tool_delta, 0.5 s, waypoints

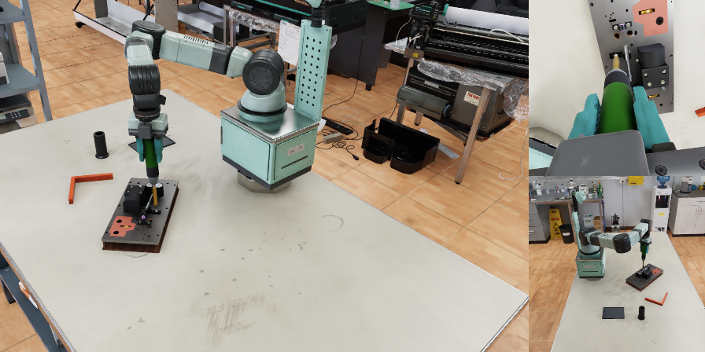R -276 697 1154, 0 100 0, -100 0 3, 35. Camera 933, 3 54 84, 100 -5 0

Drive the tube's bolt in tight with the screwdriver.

R501500510500500500490
